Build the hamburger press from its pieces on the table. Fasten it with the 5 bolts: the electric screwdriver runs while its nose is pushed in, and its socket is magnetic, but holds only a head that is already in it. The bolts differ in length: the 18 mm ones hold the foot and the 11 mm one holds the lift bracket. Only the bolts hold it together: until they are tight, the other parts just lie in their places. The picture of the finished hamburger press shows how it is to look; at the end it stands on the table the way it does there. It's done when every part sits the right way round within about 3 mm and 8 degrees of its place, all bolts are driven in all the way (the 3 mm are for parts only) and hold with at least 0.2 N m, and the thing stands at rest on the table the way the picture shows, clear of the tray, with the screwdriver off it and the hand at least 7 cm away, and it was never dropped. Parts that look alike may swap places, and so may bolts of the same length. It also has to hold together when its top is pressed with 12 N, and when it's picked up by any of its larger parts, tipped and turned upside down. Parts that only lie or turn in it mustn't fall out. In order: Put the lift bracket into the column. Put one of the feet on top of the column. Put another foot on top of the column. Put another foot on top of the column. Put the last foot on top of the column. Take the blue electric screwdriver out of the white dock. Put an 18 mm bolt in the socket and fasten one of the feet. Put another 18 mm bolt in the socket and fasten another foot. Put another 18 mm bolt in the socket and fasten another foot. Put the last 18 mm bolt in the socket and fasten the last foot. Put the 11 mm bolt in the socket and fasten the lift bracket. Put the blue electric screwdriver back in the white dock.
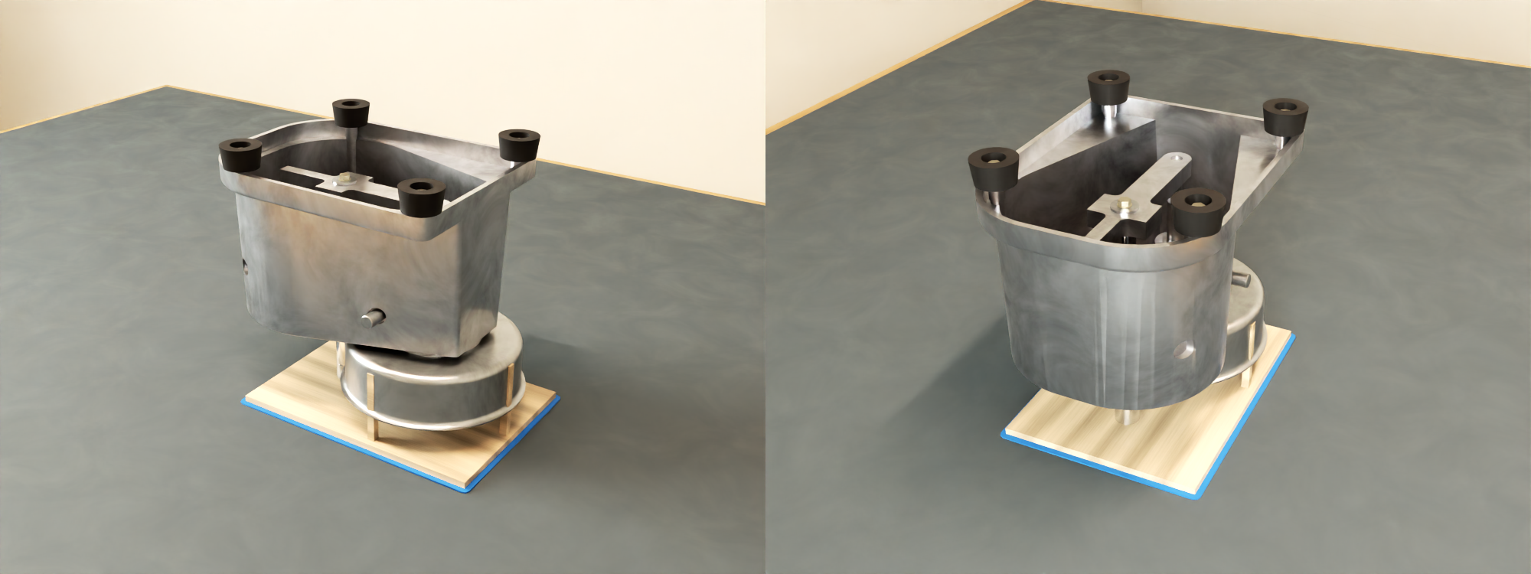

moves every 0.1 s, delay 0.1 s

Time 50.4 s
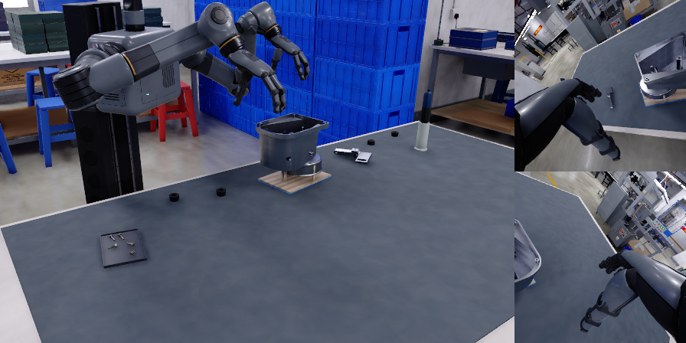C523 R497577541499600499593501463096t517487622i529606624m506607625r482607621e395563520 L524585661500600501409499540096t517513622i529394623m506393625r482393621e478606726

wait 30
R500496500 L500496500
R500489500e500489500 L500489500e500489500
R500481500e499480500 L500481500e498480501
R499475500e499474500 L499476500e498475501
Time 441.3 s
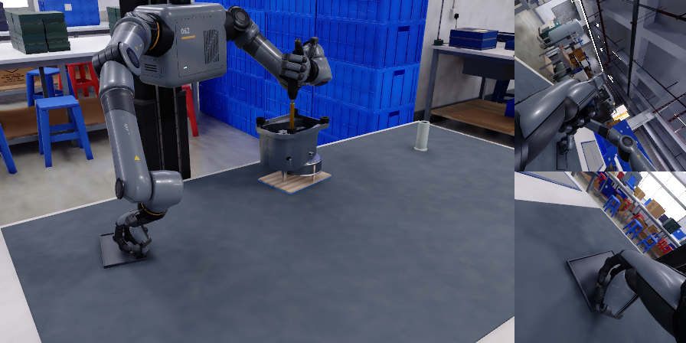C523 R424654491501600500420501560001t518534607i525559609m506544575r487540567e413554536 L508553568407476471469507595000t568405579i524467567m506470560r488472554e530594693

Rt500503500i500496500
Rt500504500i500495500
hold
Rt500503500i500495500
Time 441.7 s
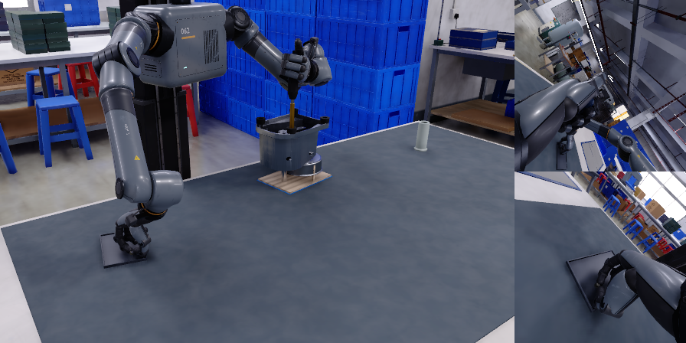C523 R424654491501600500420501560000t518537607i525554609m506544575r487540567e413554536 L508553568407476471469507595000t568405579i524467567m506470560r488472554e530594693

Rt500503500
Rt500503500i500497500
Rt500500499i500499499
Rt501502498i500497497m500500498r500500498
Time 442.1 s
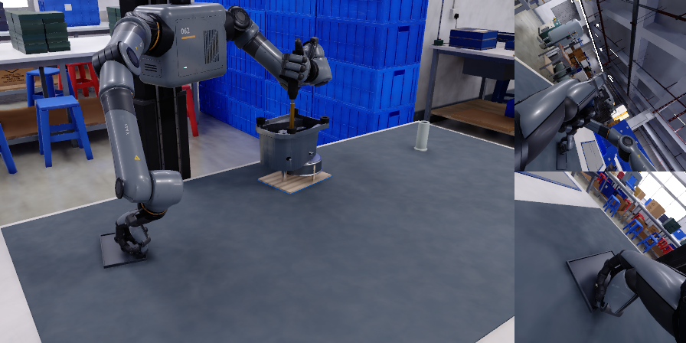C523 R424654491501600500420501560000t517539608i524552609m506544575r487540567e413554536 L508553568407476471469507595000t568405579i524467567m506470560r488472554e530594693

Rt501504497i500495496m500500497r500500497
Rm500500497
Rm500500497r500500497
Rt501503499i500496498m500500497r500500497
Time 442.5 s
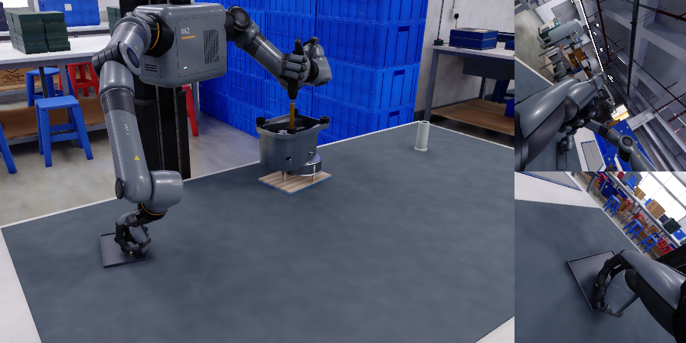C523 R424654491501600500420501560000t517539606i524552608m506544571r487540563e413554536 L508553568407476471469507595000t568405579i524467567m506470560r488472554e530594693

Rm500500497
Rm500500497r500500497
Rm500500497
Rm500500497r500501498
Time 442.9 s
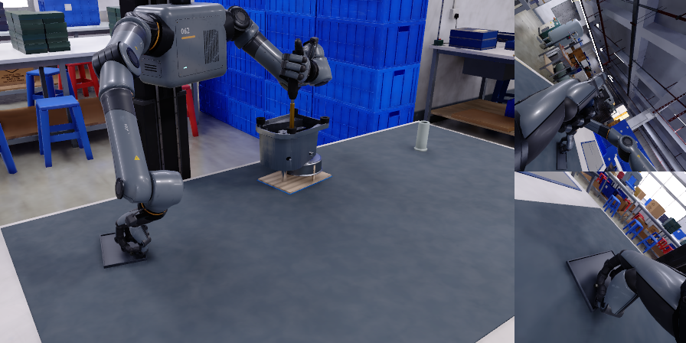C523 R424654491501600500420501560000t517539606i524552608m506544567r487540560e413554536 L508553568407476471469507595000t568405579i524467567m506470560r488472554e530594693

Rr500501498
hold
Rr500501499
hold
Rt501503500
hold
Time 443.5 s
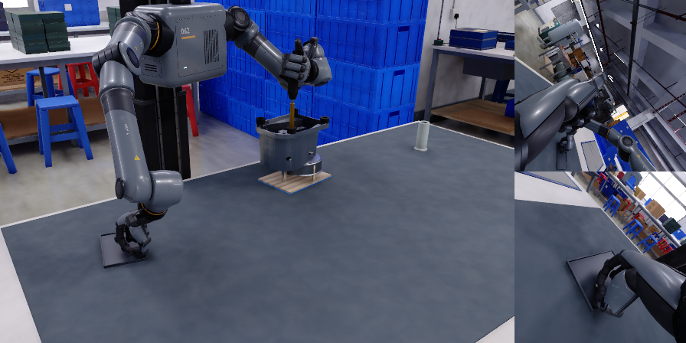C523 R424654491501600500420501560000t517539606i524552608m506544565r487542558e413554536 L508553568407476471469507595000t568405579i524467567m506470560r488472554e530594693

Rt501502500i500497498
Rt501501500m500500501r500500501
hold
Rr500500502
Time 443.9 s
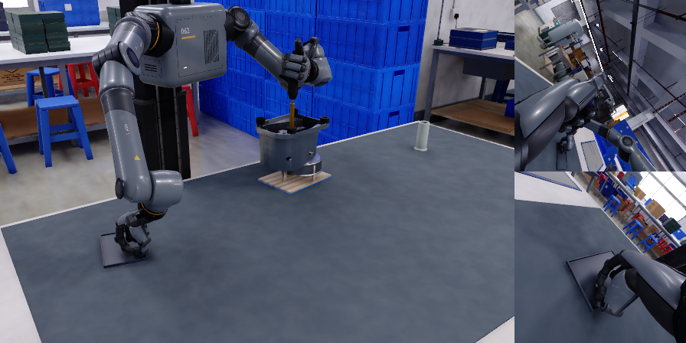C523 R424654491501600500420501560000t517539607i524552609m506544566r487542558e413554536 L508553568407476471469507595000t568405579i524467567m506470560r488472554e530594693

Rm500500501
hold
Rm500500501
hold
hold
hold
hold
Rr500499500
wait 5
R499493500
R499484501
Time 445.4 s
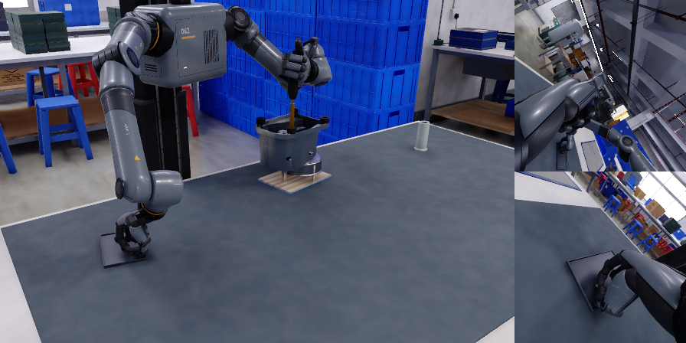C523 R424654491501600500420501560000t517539607i524552609m506544567r487541560e413553536 L508553568407476471469507595000t568405579i524467567m506470560r488472554e530594693

R501475503499498499500i500496498
R503469506499495498500
R506467510498491497500e476469501
R509467515496486496500t502503499i500496497
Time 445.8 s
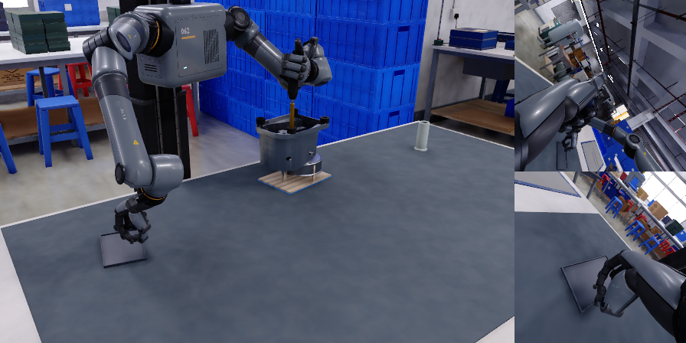C523 R425644492503600499418503557000t517539607i524551609m506544567r487541560e408544535 L508553568407476471469507595000t568405579i524467567m506470560r488472554e530594693

R513468519495484495500
R516469523495483495500 L499498501
R519470527495483496500t501503499 L499489501e504492500
R521470530495483496500 L500478500
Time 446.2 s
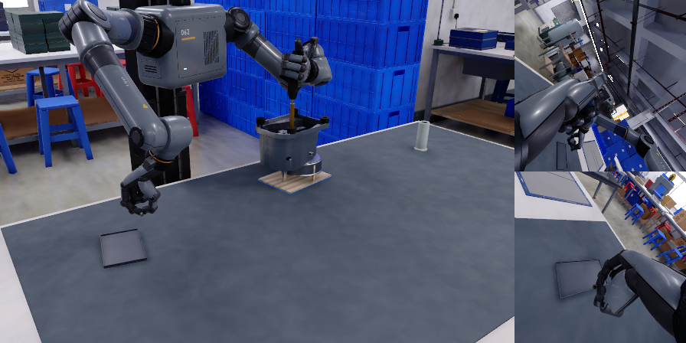C523 R432629501512599492406514532000t517539607i524551609m506544567r487541560e393527539 L508553568407476471469507595000t568405579i524467567m506470560r488472554e531593693

R523471533495483495500 L503472496502500504500e513482495
R525472534495484495500 L507470489504500509500
R528472534495484495500 L513472481506499513500
R529473534496483496500 L517477474507499516500
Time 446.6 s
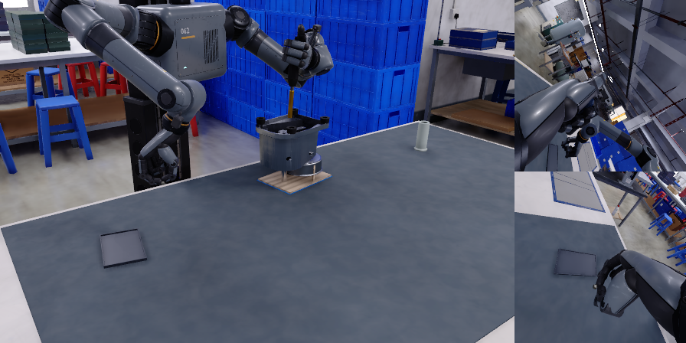C523 R443616515522597488403523505000t517539607i524551609m506544567r487541560e386521543 L511540565410468470469500595000t568405579i524467567m506470560r488472554e536586688

R531474535496483496500 L520481469507499517500
R532474534495484495500 L523484465507499517500
R532474534495484495500 L525487461507500517500
R533474534495483495500 L526490459507500517500e498483465
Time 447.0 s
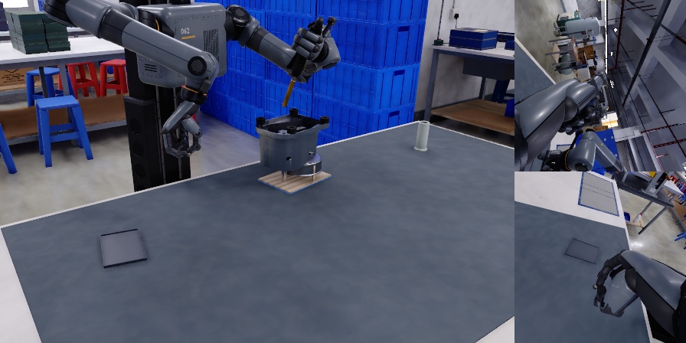C523 R457604531533594487407529478000t517539607i524551609m506544567r487541560e388518543 L521532550421449466471483594000t568405579i524467567m506470560r488472554e536580675

R533475532495483495500 L526494459508500517500
R532476529495483495500 L525497461508500517500
R532477526495483494500 L523500464508500517500
R532478522495483494500e517488501 L520504467509501516500
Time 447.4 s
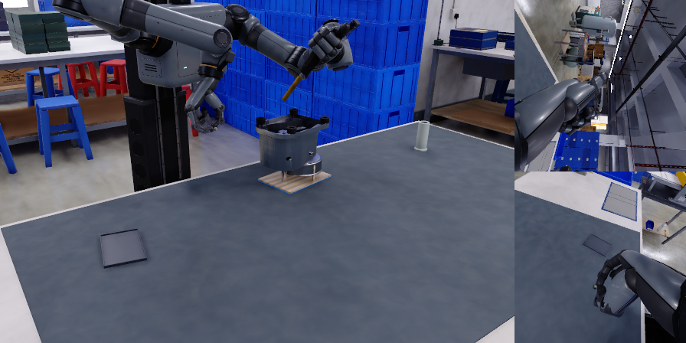C523 R472592544543590489418533453000t517539607i524551609m506544567r487541560e395514542 L533530532436434461479466592000t568405579i524467567m506470560r488472554e533573660

R531479518495483495500 L515507473509501516500
R530480514495483495500 L508510479509501516500
R529481509496485495500 L500514487509501515500
R528481503496488496500 L491514495507501512500
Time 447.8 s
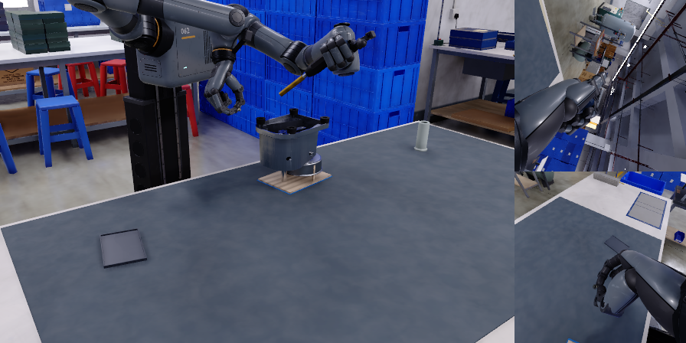C523 R486583551552586495436534431000t517539607i524551609m506544567r487541560e402510543 L539534521452426453491451587000t568405579i524467567m506470560r488472554e530569653

R523484499498493497500 L487513502505500507500e505505510
R516490497 L485510505502500503500
R508495497 L490506505
hold
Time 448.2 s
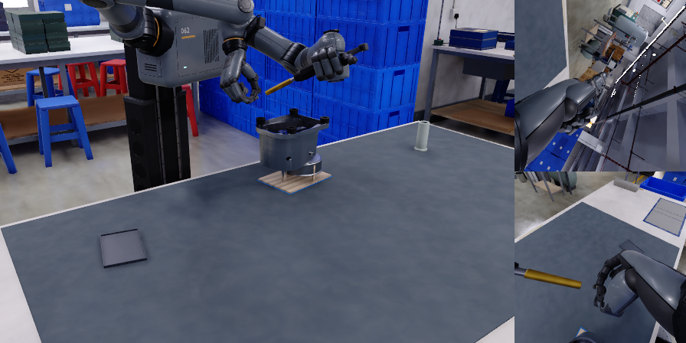C523 R495578551554584497443534425000t517539607i524551609m506544567r487541560e406509543 L534540521459424450497446584000t568405579i524467567m506470560r488472554e531573657

hold
hold
hold
hold
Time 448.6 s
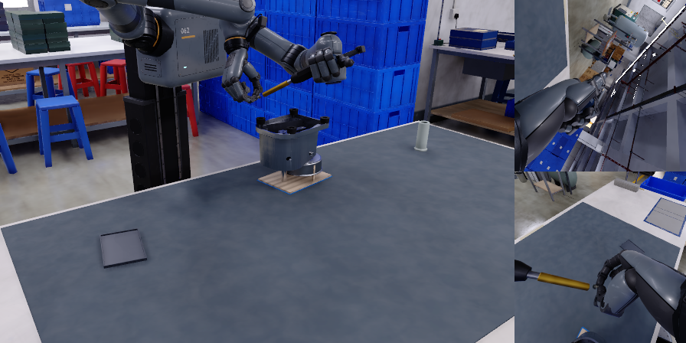C523 R495578551555584497443535425000t517539607i524551609m506544567r487541560e406509543 L533540521459424450497446584000t568405579i524467567m506470560r488472554e531573657

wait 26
R501499501499499500500
R504498501
R505497501499499499500
R505497501
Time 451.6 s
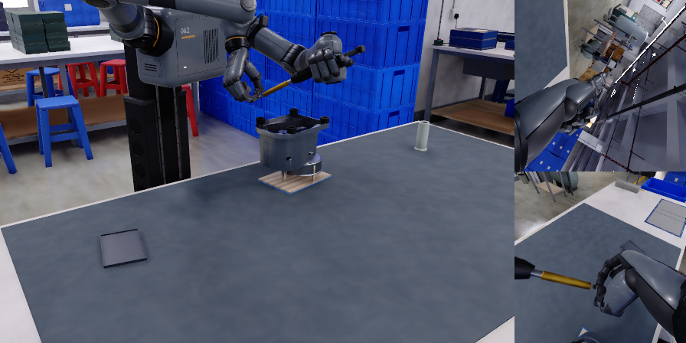C523 R497577551555583497445534424000t517539607i524551609m506544567r487541560e407508543 L533540521459424450497446584000t568405579i524467567m506470560r488472554e531573657

R504497501
R503498499
R502499499
R501499499 L499499500
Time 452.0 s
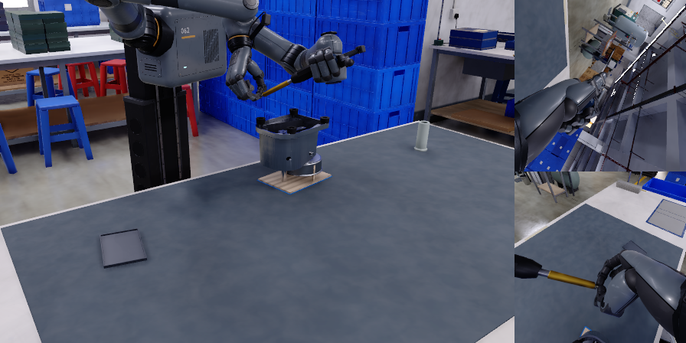C523 R498576551555583497445534424000t517539607i524551609m506544567r487541560e408508543 L533540521458424450497446584000t568405579i524467567m506470560r488472554e531572657

R500498499t502502500
R499498498
R499499498
R499499499
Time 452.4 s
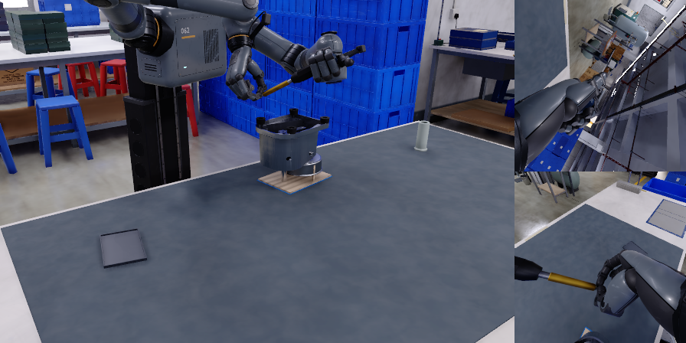C523 R498576550555583497445534424000t517539607i524551609m506544567r487541560e407508543 L533540521458424450497446584000t568405579i524467567m506470560r488472554e531572657

R499499499
R499499499
R499499499501502499500
R499500500503507497500
